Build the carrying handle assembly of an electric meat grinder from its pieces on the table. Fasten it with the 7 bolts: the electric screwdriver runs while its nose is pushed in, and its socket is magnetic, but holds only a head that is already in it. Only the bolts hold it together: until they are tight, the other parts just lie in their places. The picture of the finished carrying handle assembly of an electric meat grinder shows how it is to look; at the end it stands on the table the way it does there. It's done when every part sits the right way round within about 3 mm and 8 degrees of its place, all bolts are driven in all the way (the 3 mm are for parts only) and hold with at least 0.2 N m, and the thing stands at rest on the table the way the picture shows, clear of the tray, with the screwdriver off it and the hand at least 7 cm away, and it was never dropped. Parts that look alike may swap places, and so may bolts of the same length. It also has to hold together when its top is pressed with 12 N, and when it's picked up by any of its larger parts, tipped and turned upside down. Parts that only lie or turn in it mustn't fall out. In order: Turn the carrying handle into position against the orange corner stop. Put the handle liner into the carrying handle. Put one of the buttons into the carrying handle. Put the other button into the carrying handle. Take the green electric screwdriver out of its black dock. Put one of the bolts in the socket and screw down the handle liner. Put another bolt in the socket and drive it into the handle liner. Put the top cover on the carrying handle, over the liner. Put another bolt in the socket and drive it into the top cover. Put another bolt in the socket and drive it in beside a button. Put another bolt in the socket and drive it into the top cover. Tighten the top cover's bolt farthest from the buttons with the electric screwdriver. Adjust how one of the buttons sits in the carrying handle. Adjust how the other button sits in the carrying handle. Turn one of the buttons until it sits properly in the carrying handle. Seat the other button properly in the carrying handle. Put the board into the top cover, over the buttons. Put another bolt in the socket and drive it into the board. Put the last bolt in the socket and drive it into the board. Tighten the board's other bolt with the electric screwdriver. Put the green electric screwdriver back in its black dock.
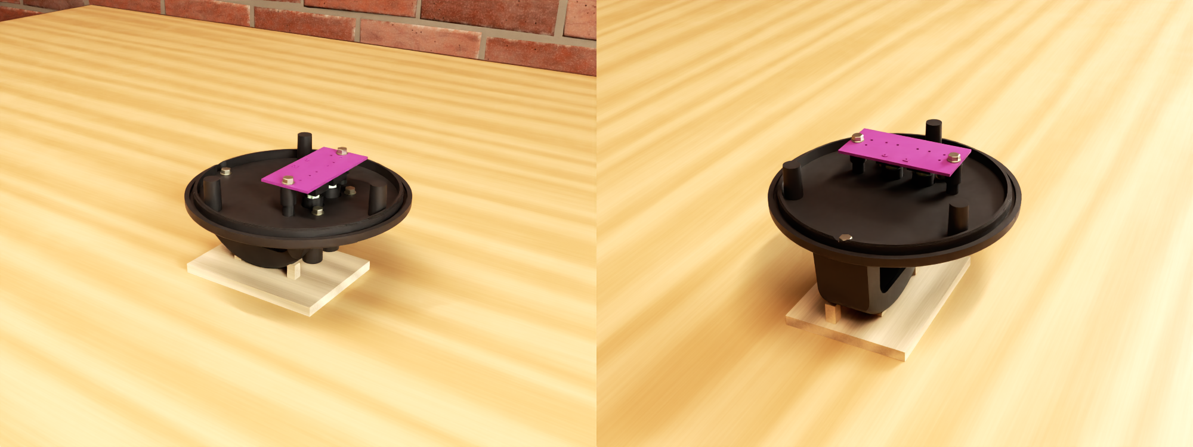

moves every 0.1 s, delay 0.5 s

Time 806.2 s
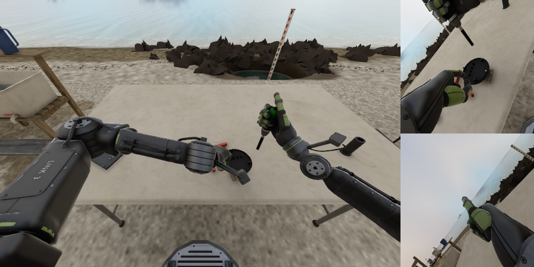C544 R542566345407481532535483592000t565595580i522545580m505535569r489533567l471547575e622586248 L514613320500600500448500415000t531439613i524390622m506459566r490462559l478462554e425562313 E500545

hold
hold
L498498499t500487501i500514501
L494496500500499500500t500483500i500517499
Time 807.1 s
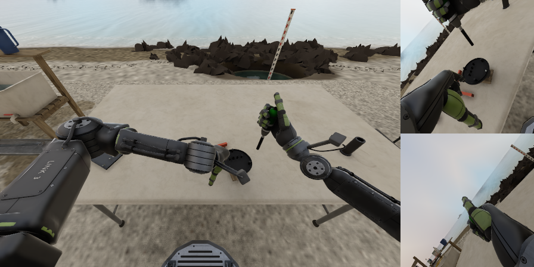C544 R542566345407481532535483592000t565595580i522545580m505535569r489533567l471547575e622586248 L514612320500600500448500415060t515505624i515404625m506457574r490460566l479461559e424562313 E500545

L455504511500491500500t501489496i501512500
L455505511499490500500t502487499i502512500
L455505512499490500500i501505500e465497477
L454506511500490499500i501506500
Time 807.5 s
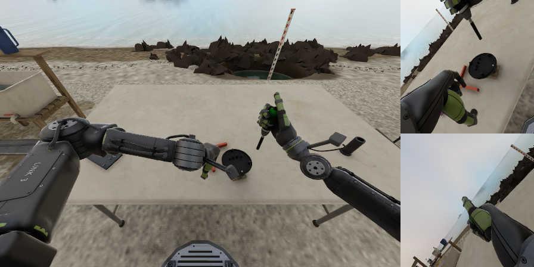C544 R542566345407481532535483592000t565595580i522545580m505535569r489533567l471547575e622587248 L503612323501600500455501411033t516487613i516423609m506457574r490460566l479461559e412561309 E500545

L453506511500490499500t500496500i500504500
L453507510500490500500t500497499i500501499
L454505511500490500500t500499498i501507497m500500499r500500499l500500499
L454506510500490499500t501493495i502511494m500500497r500500497l500500498e475495472
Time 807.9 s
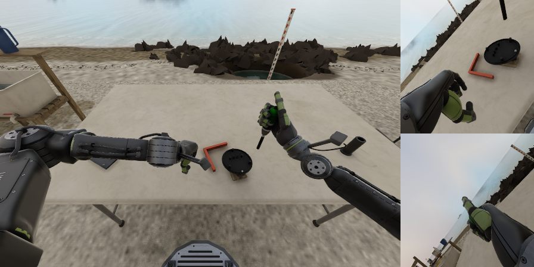C544 R542565345407481532535483592000t565595580i522545580m505535569r489533567l471547575e622586248 L484614329502600499468500405012t517474607i518436608m506457574r490460566l479461559e396561300 E500545

L454506511500491499500t501491495i502513494l501500497
L454506512500491500500i501507497m500500497r500500497
L454506513500490500500t499503503i498492505m500500502r500500502l500500502
L454507512500490499500t499504503r500500502
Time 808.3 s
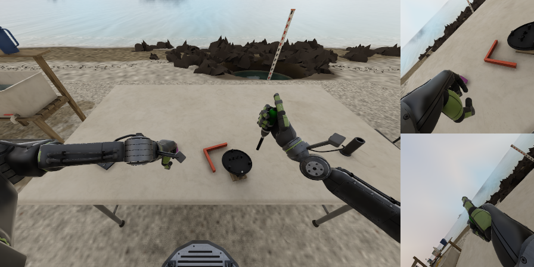C544 R542567345407481532535483592000t565595580i522545580m505535569r489533567l471547575e622587248 L464618334503600500483500402005t518468607i518439608m506457574r490460566l479461559e383562288 E500545

L455508511500490499500t499504503
L455507512500490499500m500500501r500500501e491495482
L455505512501490499500i500499500m500500501
L454504511501490500500
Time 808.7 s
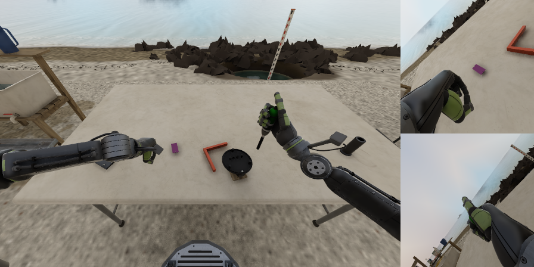C544 R542565345407481532535483592000t565595580i522545580m505535569r489533567l471547575e622586248 L445620339504600500497500400000t518461603i520449603m506457571r490460563l480461556e374559276 E500545

L454506510500490500500
L455506511500490499500
L455505512501490499500
L456505511501491500500
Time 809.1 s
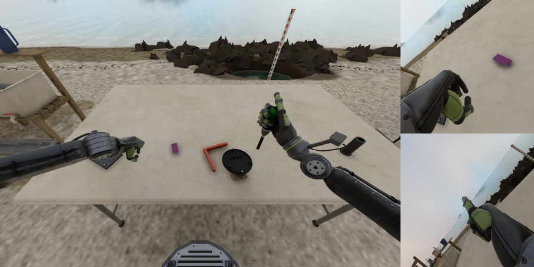C544 R542566345407481532535483592000t565595580i522545580m505535569r489533567l471547575e622586248 L425623345506600500512500401001t517465606i518441608m506457574r490460565l479461559e370558268 E500545

L460507509500492500500
L468508507500493500500
L480508504501495500500
L491505502
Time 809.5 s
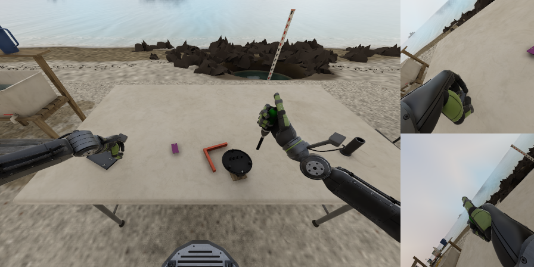C544 R542566345407481532535483592000t565595580i522545580m505535569r489533567l471547575e622587248 L405627350507600501526499404002t517466606i518441608m506457574r490460566l479461559e368558263 E500545

L498502500
hold
hold
hold
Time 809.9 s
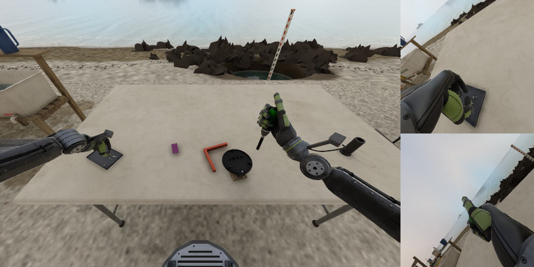C544 R542566345407481532535483592000t565595580i522545580m505535569r489533567l471547575e622587248 L390631354507600502537499407002t517466606i518441608m506457574r490460566l479461559e368559262 E500545

hold
hold
L500498499
hold
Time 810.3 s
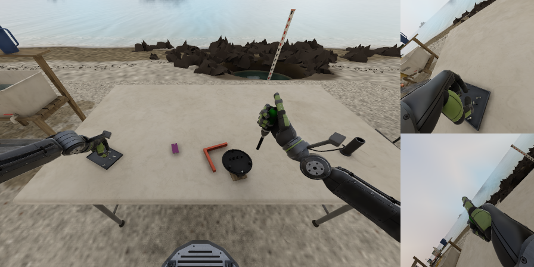C544 R542566345407481532535483592000t565595580i522545580m505535569r489533567l471547575e622587248 L389632355507600503538500408002t517466606i518441608m506457574r490460566l479461559e368559262 E500545

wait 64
L501499499
L502498500e501496503
L505501500
L508506501
L508511499
L506510499
L503507499
hold
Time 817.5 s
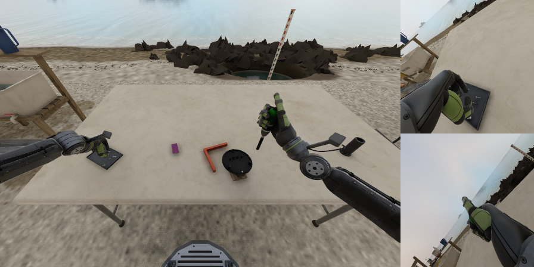C544 R542566345407481532535483592000t565595580i522545580m505535569r489533567l471547575e622586248 L389632355507600503538500408002t517466606i518441608m506457574r490460566l479461559e369558263 E500545

hold
hold
hold
L501499499
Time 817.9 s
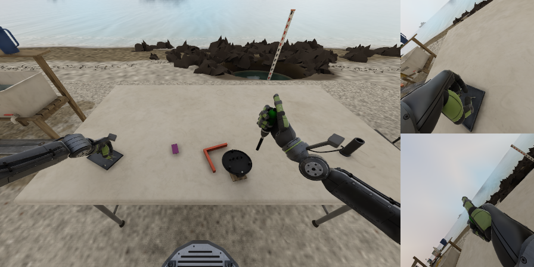C544 R542567345407481532535483592000t565595580i522545580m505535569r489533567l471547575e622587248 L392637355507600503538500408002t517466606i518441608m506457574r490460566l479461559e369561265 E500545

L500502499
L500507500
L500511500
L500512499
L500510499
L500506499500500500500
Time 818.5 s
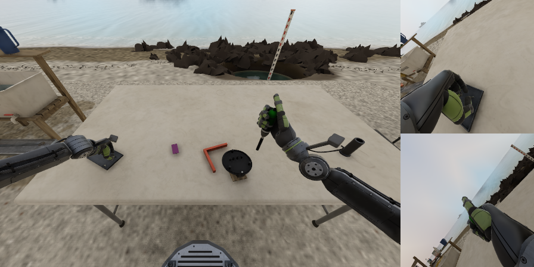C544 R542567345407481532535483592000t565595580i522545580m505535569r489533567l471547575e622587248 L392638355507600503538500408002t517466606i518441608m506457574r490460566l479461559e370561265 E500545

L500504499
L500503499
hold
Lt500500501i499499501
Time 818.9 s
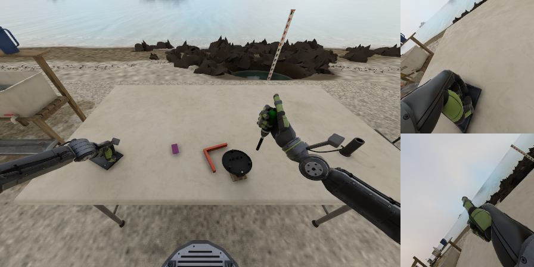C544 R542567345407481532535483592000t565595580i522545580m505535569r489533567l471547575e622587248 L392643355507600503538500408002t517466606i518441608m506457574r490460566l479461559e370563266 E500545

L500503498
Li499498501
R500499499
Li499498502
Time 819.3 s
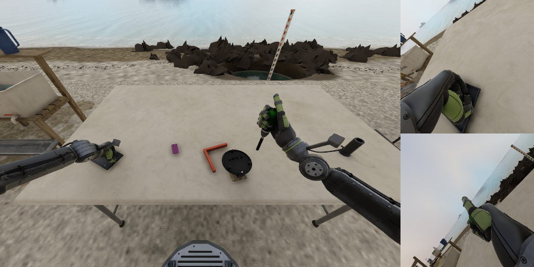C544 R542567345407481532535483592000t565595580i522545580m505535569r489533567l471547575e622587248 L392644356507600503538500408001t517465606i518441607m506457574r490460566l479461559e371564267 E500545

L500502499
L500501499t501501502
hold
hold
Lt501502501
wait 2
Lt500501500i500501500
Lt500497499i501503499m500500499r500500499l500500499
Lt500495498i501505498m500500497r500500497l500500498
Lt500494497i501505497l501500497
Lt500495498i500504498m500500497r500500497
Li500503499m500500497r500500497l501499497
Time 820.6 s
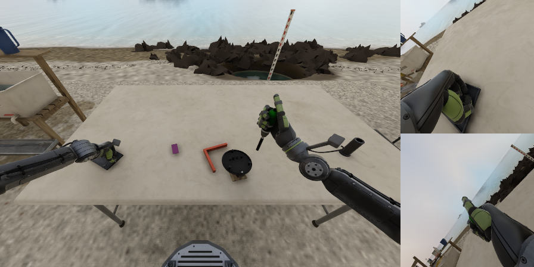C544 R542567345407481532535483592000t565595580i522545580m505535569r489533567l471547575e622587248 L392644356507600503538500408002t518466606i518441608m506457574r490460566l479461559e370564267 E500545

Lm500500497
Lt500498500i500503500m500500497r500500497l500500498
Lt500497499m500500497r500499497l500500498
Li501503499m500500497l500500498
Lt501496499i501504499m500500497r500499498l500499498
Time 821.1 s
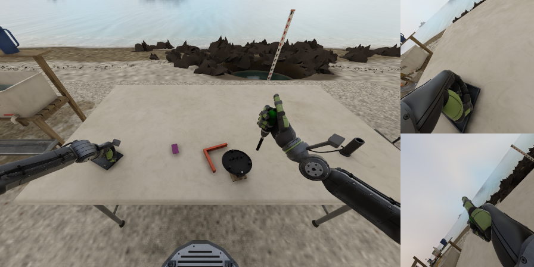C544 R542567345407481532535483592000t565595580i522545580m505535569r489533567l471547575e622587248 L392644355507600503538500408000t518460604i519446605m506457571r490460562l479461556e371564267 E500545

Lm500500497
Lm500499498r499499498l500499499
Li500504498l500499499
L501500499t500495498i500505498m500499499r500499499
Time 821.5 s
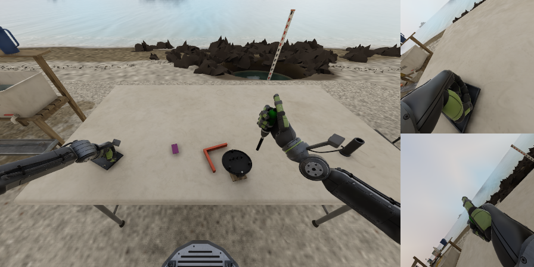C544 R542567345407481532535483592000t565595580i522545580m505535569r489533567l471547575e622587248 L392644356507600503538500408000t518460604i519446606m506457567r490460559l479460553e371564267 E500545

L501499498r500498499l500499499
L500497498
L500495499
L500492499500498500500
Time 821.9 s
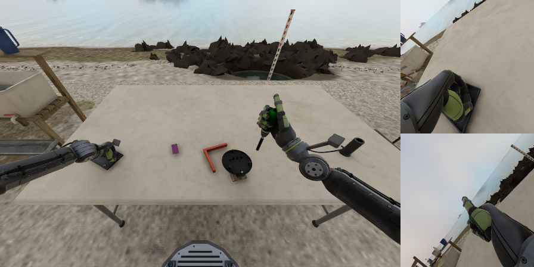C544 R542567345407481532535483592000t565595580i522545580m505535569r489533567l471547575e622587248 L392644356507600503538500408000t518460605i520447607m506456563r490459557l479459552e371564267 E500545

L500490499500495500500t501495497
L499491499500488500500
L499494499500477500500
L499497498500468500500i501505497
